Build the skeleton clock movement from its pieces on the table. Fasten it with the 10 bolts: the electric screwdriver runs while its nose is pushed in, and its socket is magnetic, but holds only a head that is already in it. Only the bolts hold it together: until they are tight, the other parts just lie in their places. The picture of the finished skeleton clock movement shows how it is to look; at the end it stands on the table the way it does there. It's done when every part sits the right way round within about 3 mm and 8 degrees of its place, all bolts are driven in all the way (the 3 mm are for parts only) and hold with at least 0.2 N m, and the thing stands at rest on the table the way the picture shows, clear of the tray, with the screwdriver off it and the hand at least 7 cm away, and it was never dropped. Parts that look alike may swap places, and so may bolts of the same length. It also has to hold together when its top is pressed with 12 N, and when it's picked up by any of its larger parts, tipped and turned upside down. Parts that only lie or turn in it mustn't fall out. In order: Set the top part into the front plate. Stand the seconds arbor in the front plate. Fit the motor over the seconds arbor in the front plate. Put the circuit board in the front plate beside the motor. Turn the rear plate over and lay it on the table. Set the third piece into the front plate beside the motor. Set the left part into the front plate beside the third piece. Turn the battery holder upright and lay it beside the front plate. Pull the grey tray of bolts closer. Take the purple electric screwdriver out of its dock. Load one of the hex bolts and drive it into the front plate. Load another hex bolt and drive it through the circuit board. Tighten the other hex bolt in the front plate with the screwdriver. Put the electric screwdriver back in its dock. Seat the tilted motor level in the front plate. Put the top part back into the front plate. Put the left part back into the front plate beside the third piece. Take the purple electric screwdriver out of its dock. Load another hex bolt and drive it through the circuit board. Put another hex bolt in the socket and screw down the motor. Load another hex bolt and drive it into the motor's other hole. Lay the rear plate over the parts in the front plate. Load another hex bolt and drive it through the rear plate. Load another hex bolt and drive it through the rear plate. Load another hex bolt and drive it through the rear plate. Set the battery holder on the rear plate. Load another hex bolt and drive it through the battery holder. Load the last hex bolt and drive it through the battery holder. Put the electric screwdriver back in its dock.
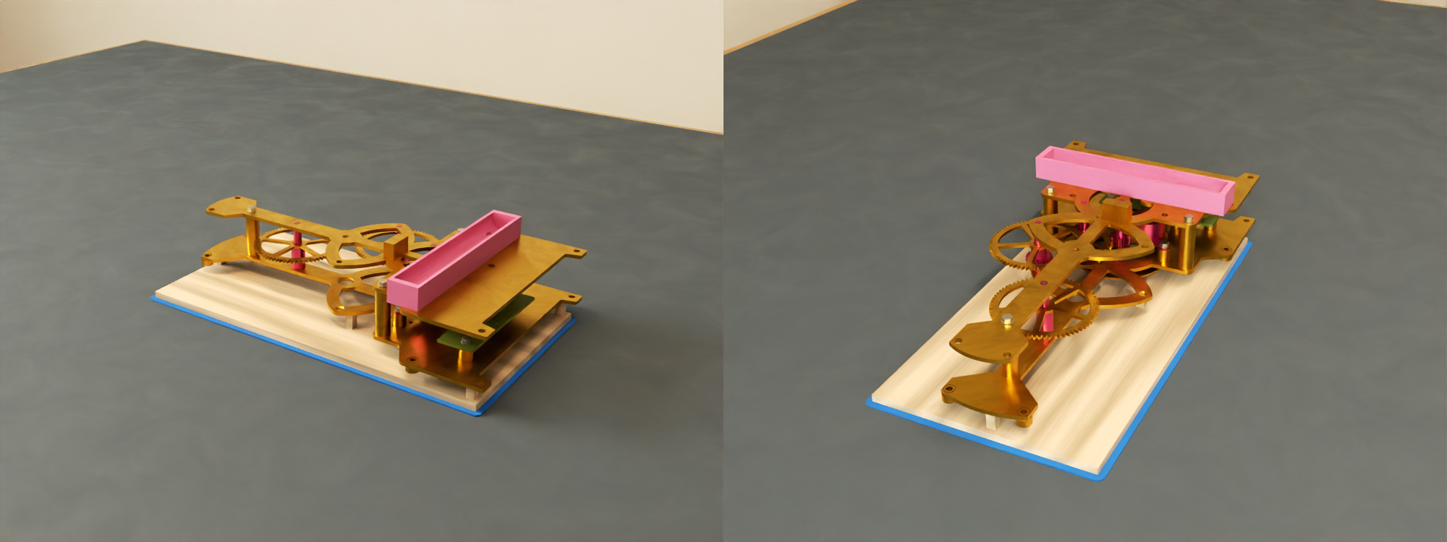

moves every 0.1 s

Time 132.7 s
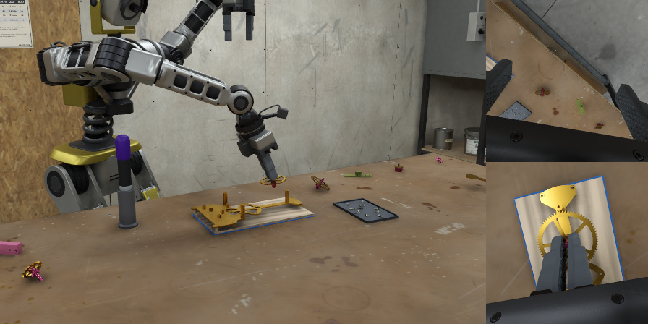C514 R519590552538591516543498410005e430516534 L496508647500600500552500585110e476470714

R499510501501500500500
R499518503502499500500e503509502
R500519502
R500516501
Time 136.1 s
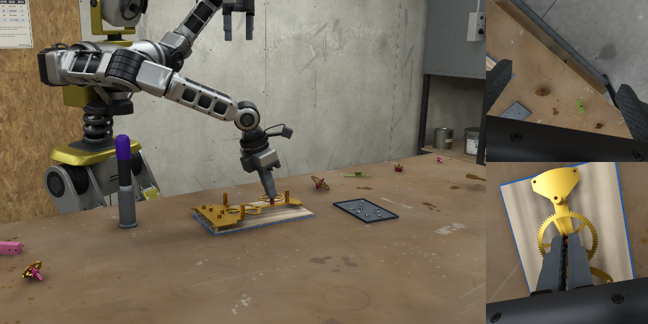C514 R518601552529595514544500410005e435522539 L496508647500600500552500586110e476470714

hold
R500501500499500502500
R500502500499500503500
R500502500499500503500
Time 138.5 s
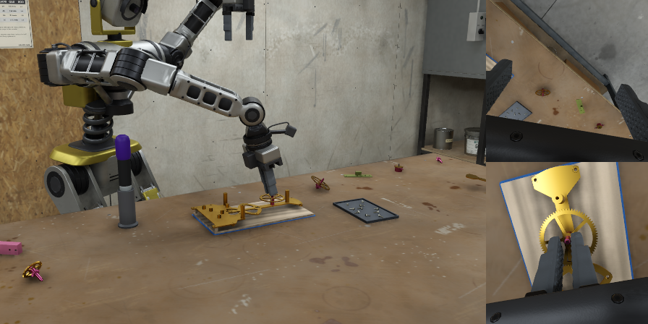C514 R518599553524596512544500410011e437522542 L496508647500600500552500586110e476470714

R501482500
R500479500
R499479499
R499483499
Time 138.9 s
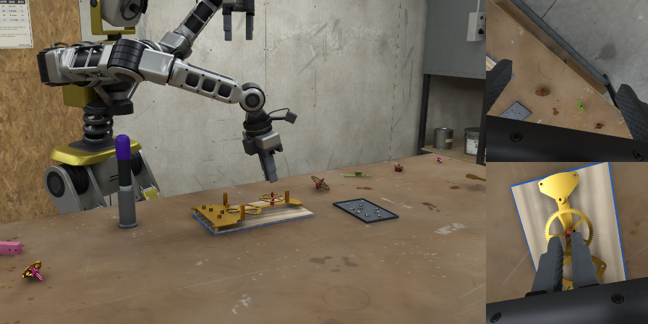C514 R518591552524596512544500410011e436517541 L496508647500600500552500585110e476470714

R500487500
R500491501500500500540
R500495500500500500540
R500499500500500500540
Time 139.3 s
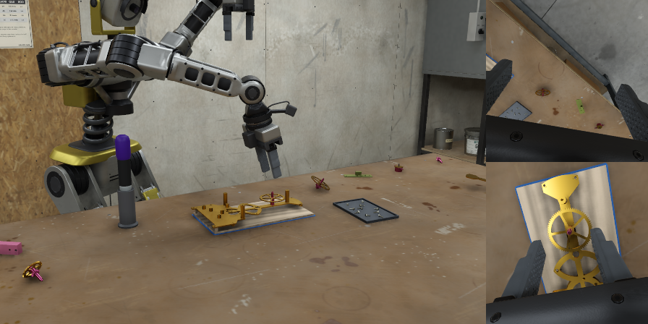C514 R518587553524596512544500410053e435515541 L496508647500600500552500586110e476470714

hold
hold
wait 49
R501500500 B500500503
R503500503500499500500 L500500503500499500500 B500500510
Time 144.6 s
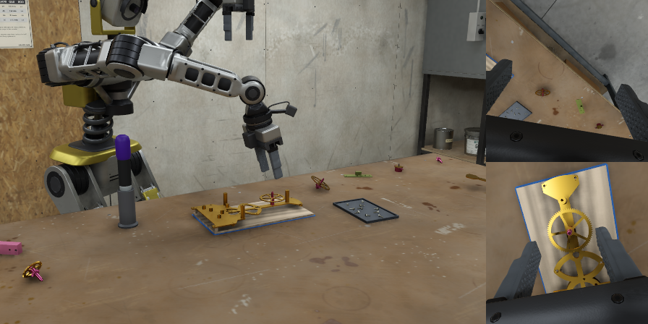C514 R518588553524596512544500410059e436515541 L496508647500600500552500586110e475470714

R506500509500498500500 L500500508500498500500 B500500519
R510500515500497500500 L499500512500497500500 B500500529
R511500518500496500500 L498500514500496500500 B500500538
R510500519500496500500 L498500514500496500500 B500500546
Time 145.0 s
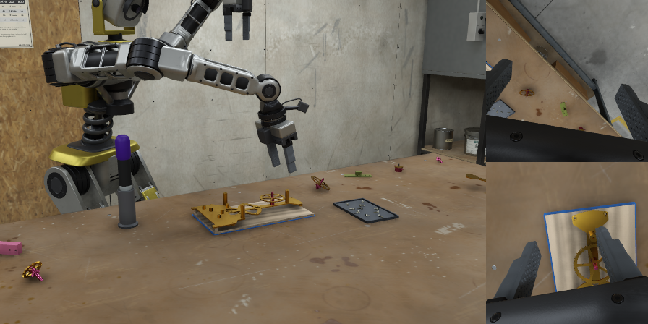C514 R527587566522596514553500415059e447517550 L495508657500600500543500590110e468472724

R509500518499496500500 L497500513500496500500 B500500553
R508500517499497500500 L496500512500496500500 B500500559
R506500516500497500500 L496500511500497500500 B500500565
R505500515500497500500 L496500510500497500500 B500500571
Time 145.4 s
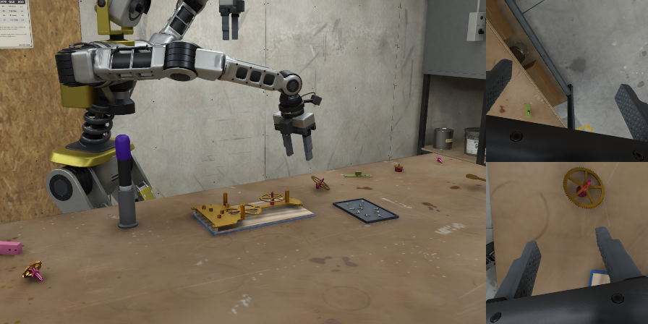C514 R540588596518597518570500429059e464519568 L489508679500600500521500598110e450475740

R504500514500497499500 L496500509500497500500 B500500576
R502500513500498499500 L496500508500498500500 B500500578
R501500509500498500500 L496499505 B500500580
R500500506 L497500503501499500500 B500500581
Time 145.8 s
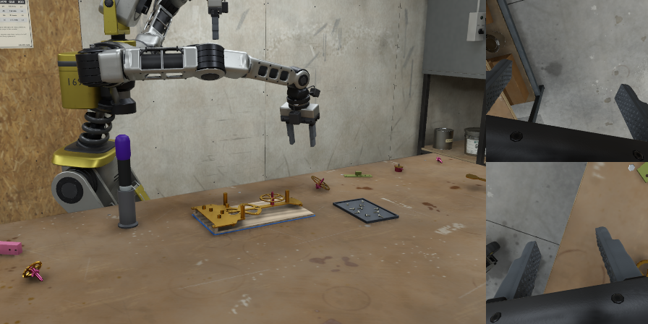C514 R546588642512597523588500453059e479521591 L473508705500600499492501600110e423477752

R500500504 L498500502 B500500581
B500500580
R501499499 B500500578
R501499496 L502500498 B500500574
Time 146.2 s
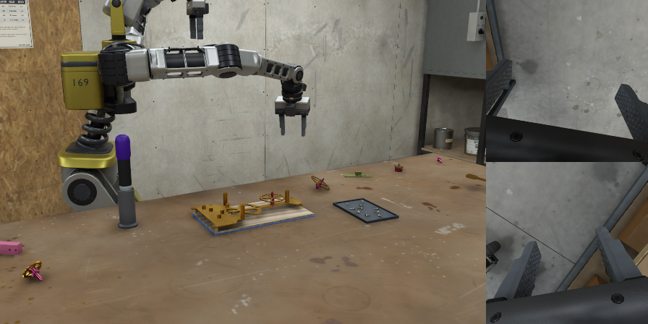C514 R541588679506597525597500477059e488521614 L454508722500600500467500594110e394477755

R502500493500501500500 L504500497500501500500 B500500570
R503500491500502500500 L505500496500502500500 B500500565
R504500490501502500500 L507500496500502500500 B500500558
R505500488501502500500 L508500496500502500500 B500500551
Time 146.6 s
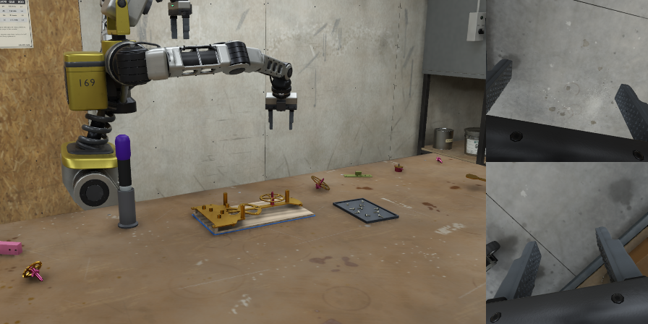C514 R532587704501596526600500494059e493520629 L439508731500600500451500587110e374476752

R507500486500503500500 L510499495500503500500 B500500544
R508500485500504500500 L510499495500504500500 B500500536
R508500484500504500500 L511500495500504500500 B500500527
R509500482500504500500e508490484 L513500494500503500500 B500500518
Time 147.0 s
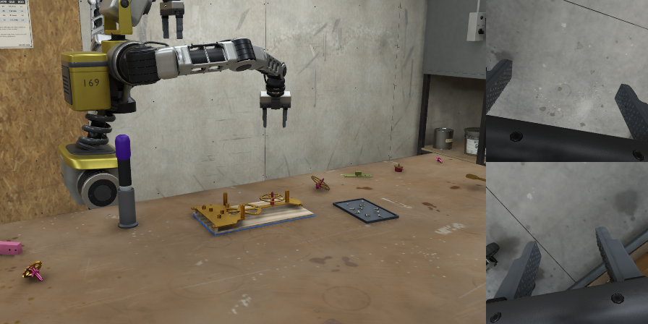C514 R527588713500596526600500500059e498518634 L433508734500600500446500584110e365473748

R510500480500504500500 L514500494500504500500 B500500508
R510500481500504500500 L513501494500504500500
R508501484500503500500 L511501495500503500500
R505499490 L507500497500502500500
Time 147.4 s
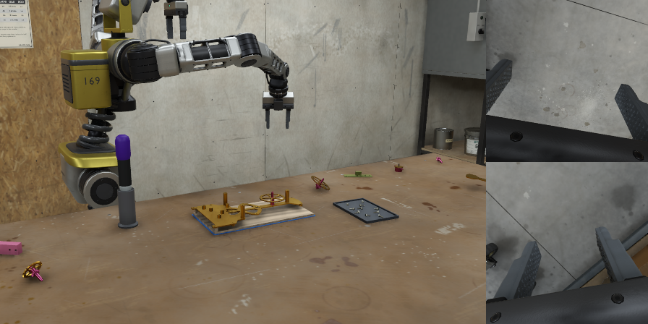C514 R531588707501596526600500496059e501515629 L437508732500600500449500586110e368470747

R502500495500501500500
hold
hold
hold
R500500500 L501499500
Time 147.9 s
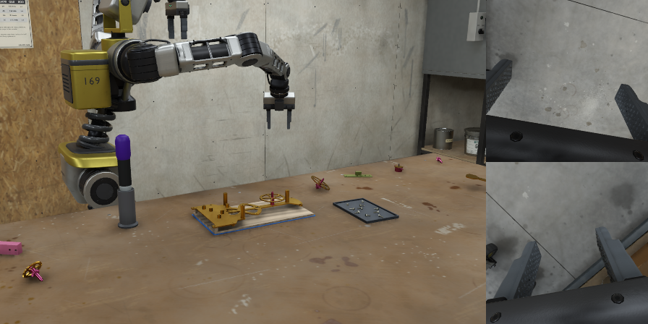C514 R531588705501596527600500495059e502514628 L438508732500600500450500586110e369469746

hold
hold
hold
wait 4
B504500500
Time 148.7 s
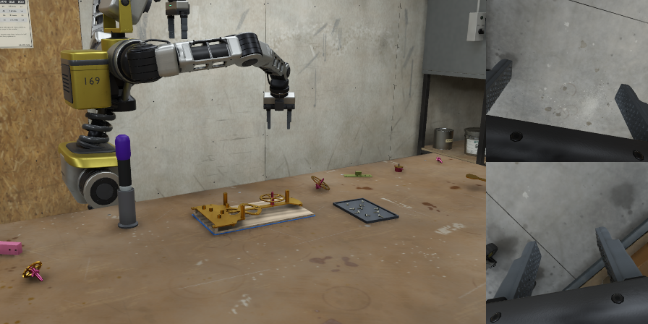C514 R531588705501596526600500495059e502514628 L438508732500600500450500586110e369469746

B511500500
B520500501
R501501501 L501501501 B528500502
R500501502 L500501501 B536500502
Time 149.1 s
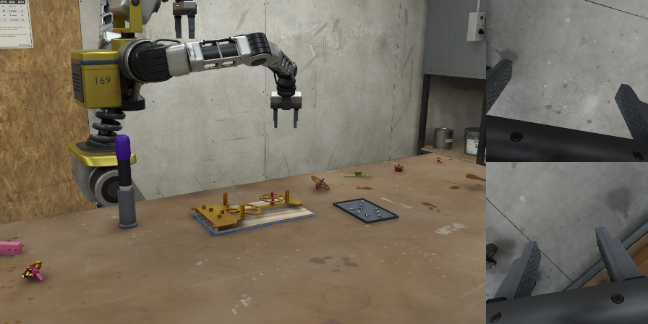C514 R539587711501596527600500495059e508514632 L446508737500600500449500586110e375469750

B543500502
B549500502
B554500502
L500500500 B559500502
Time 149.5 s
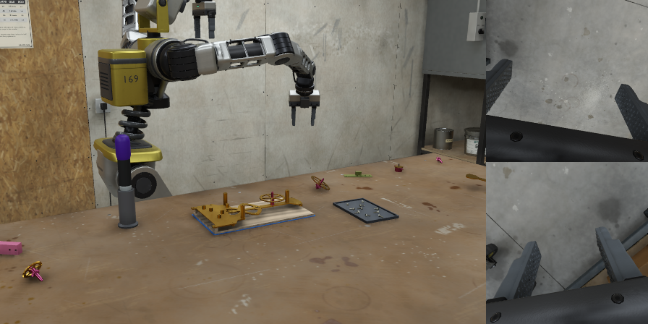C514 R558588723501596527600500496059e526514643 L464508748500600500449500586110e393469760

B563500503
R500500501 L500500501 B566500503
B569500503
B570501503
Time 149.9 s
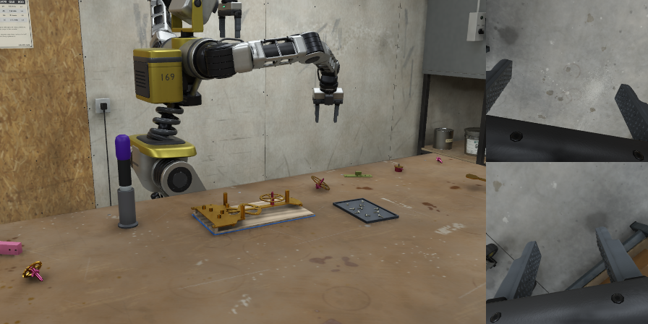C514 R579587737501596527600500497059e551514659 L485508761500600500448500586110e416469774

R500501501 B571501503
B570500503
R500500500500499500500 B569500503
B566500503
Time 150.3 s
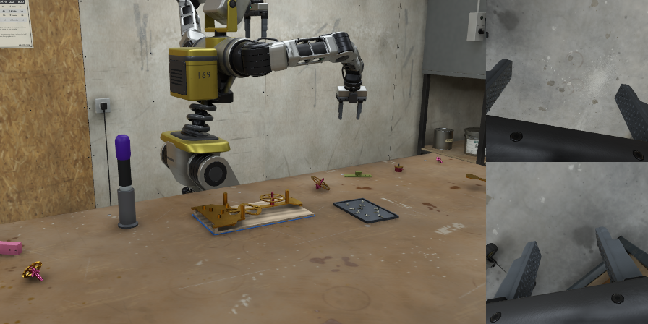C514 R608588756500596527600500499059e578515676 L514508780500600500447500585110e442469790

B563500503
B558500503
B553500502
R500500499 B548500502
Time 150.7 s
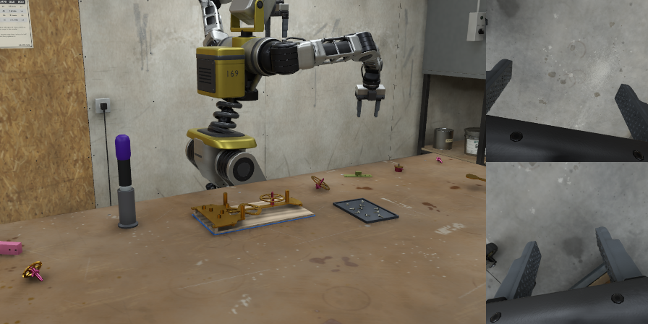C514 R629588770500596526600500499059e600515690 L534508793500600500447500585110e463469803

B541500502
B534500502
R499499499 B527500501
R499499499500501500500 L500500499 B519500501
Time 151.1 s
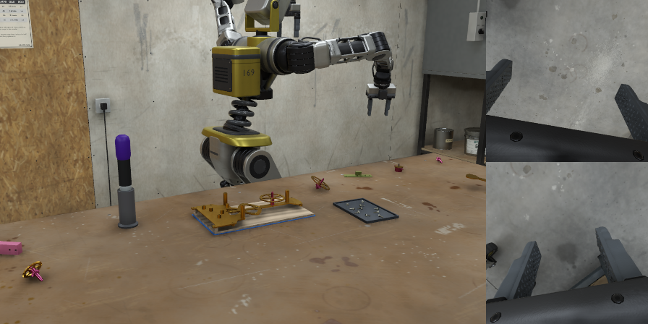C514 R640588778500596526600500500059e613515698 L546508800500600500446500584110e476469811

R500499499 B511500500
R500499498 L500499499 B503500499
R501499497 L501499499 B500500494
R503499493500501500500 L504500497500501500500 B499500487
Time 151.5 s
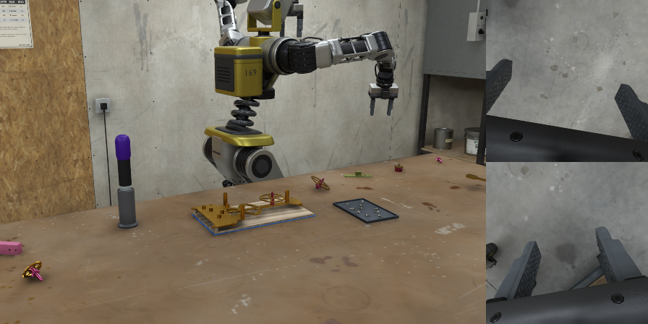C514 R642588777500596526600500499059e616514698 L548508801500600500447500585110e479469813

R507500489500503500500 L508500496500503500500 B500500479
R508500485500504500500 L511500495500504500500 B501500471
R507500483500503500500 L511500494500504500500 B501500463
R507500483500503500500 L511500494500503500500 B500500456
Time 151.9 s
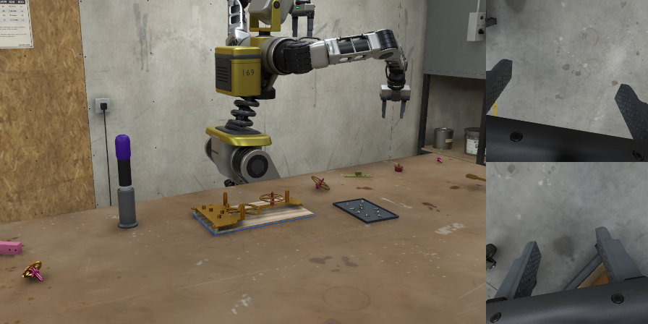C514 R651588756504596526599500483059e616513684 L562508794500600500461500592110e492468814

R506500483500503500500 L510500494500503500500 B500500450
R505500484500503500500 L508500494500503500500 B500500444
R504500485500503500500 L508500494500503500500 B500500438
R502500486500503500500 L508500493500503499500 B500500433
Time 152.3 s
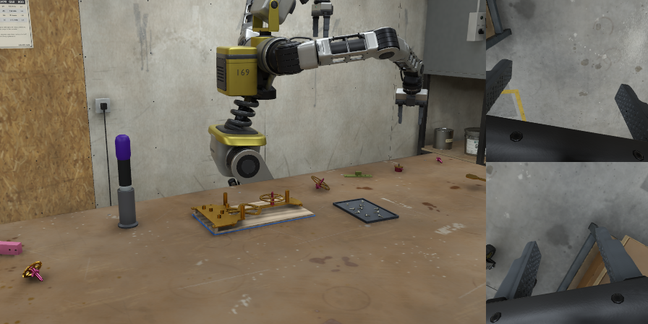C514 R659588723510596524592500462059e611511660 L580508780500600500482500598110e513466813

R501500487500503500500 L506500493 B500500428
R500501488 L505500494500502500500 B500500425
R500500490500502500500 L504500495500502500500 B500500422
R500500491 L503500496500502500500 B500500419
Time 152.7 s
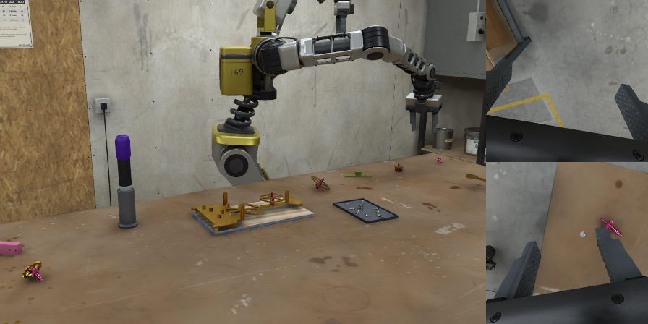C514 R658588684516596521579500439059e597510634 L596508759500600500508500600110e539465807

R499499493500501500500 L502500496 B500500418
R499500495500501500500 L502500496500501500500 B500500417
R499500497 B500500417
B500500418
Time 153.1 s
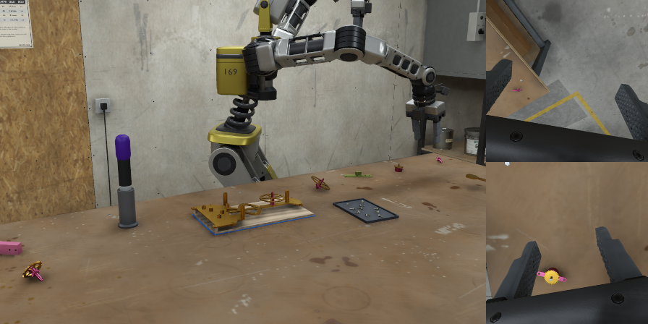C514 R646588645521596516561500420059e575510613 L607508734500600500534500594110e564465795

R500499501 B500500420
R501500503 L500500502 B500500422
R502500504500499500500 L499500503500499500500 B500500424
R503500505 L499500504 B500500428
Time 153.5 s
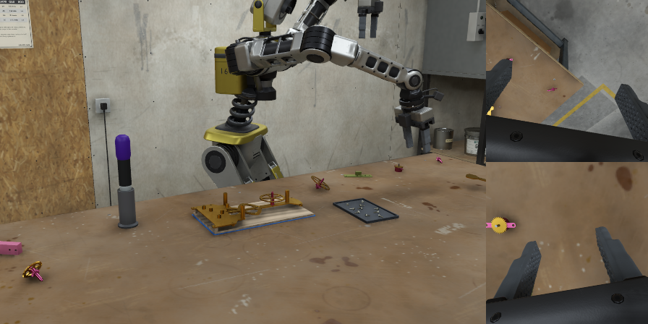C514 R629588616524596511541500409059e551510601 L610508711500600500554500584110e583465780

R504500506500499500500 L499500505500499500500 B500500433
R506500508500498500500 L500500507500498500500 B500500438
R508500509500498500500 L501500508500497500500 B500500444
R509500509500497500500 L501500509500497500500 B500500450
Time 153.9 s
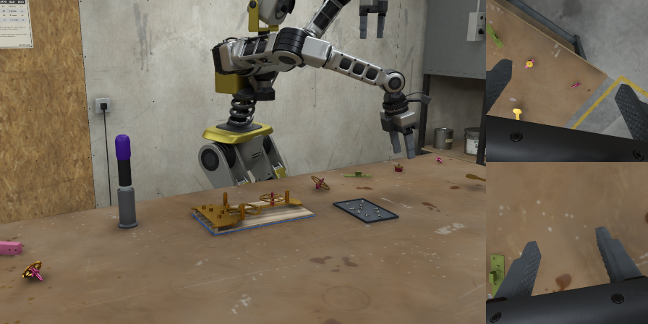C514 R615588600526596507528500404059e532511596 L610508697500600500565500576110e595466767

R509500510500497500500 L501500510500498500500 B500500457
R511500511500497500500 L501500510500498500500 B500500463
R512500511500497500500 L501500511500497500500 B500500471
R513500511500497500500 L502500511500496500500 B500500478
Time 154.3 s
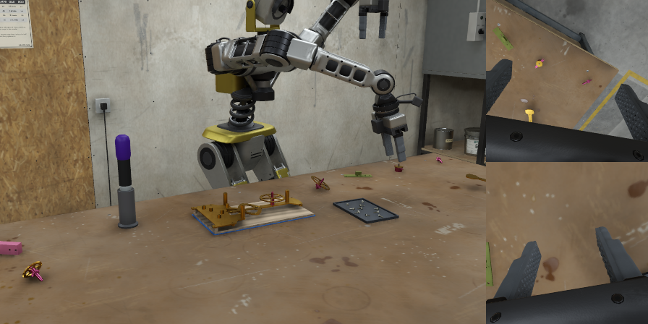C514 R607588593526596506521500402059e524513597 L608508690500600500571500571110e601467760

R513500511500497500500 L502500512500496500500 B500500486
R514500512500497500500 L502500512500497500500
R514500512499497500500 L502500512500497500500
R511500510499497500500 L502500510500497500500
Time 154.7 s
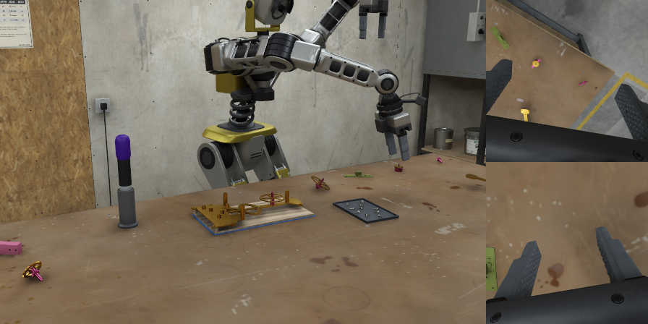C514 R611588596526596506524500403059e527514601 L609508693500600500568500573110e602468763

R506500506 L501500506
L500500502
R501500501 L500500501
hold
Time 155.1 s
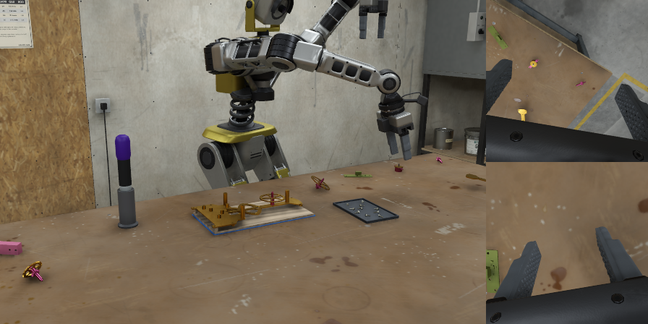C514 R612588598526596506525499403059e528515602 L609508694500600500568500574110e602469764

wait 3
R500500500
hold
R500502500 L500502500
R500504500 L500504500
R500504500 L500504500
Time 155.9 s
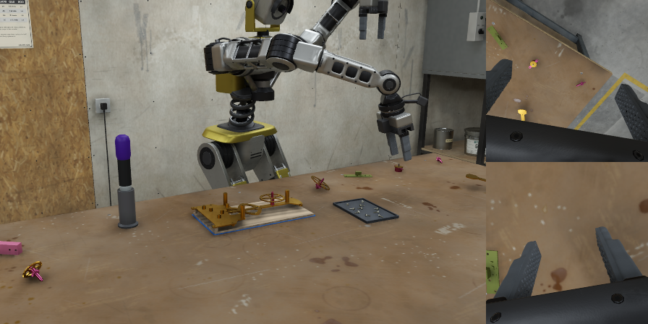C514 R612588598526596506525500403059e528515602 L609509694500600500568500574110e602469764

hold
hold
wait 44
L501500501500499500500
L504499502499497500500
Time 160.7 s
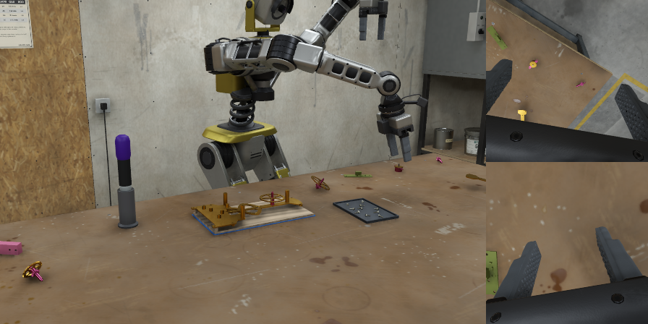C514 R612589598526596506525499403059e528516602 L609509694500600500568500574110e603470765

L507498504498495500500
L511498506497492501500
L514498509496489501500e498504511
L518497511496487501500
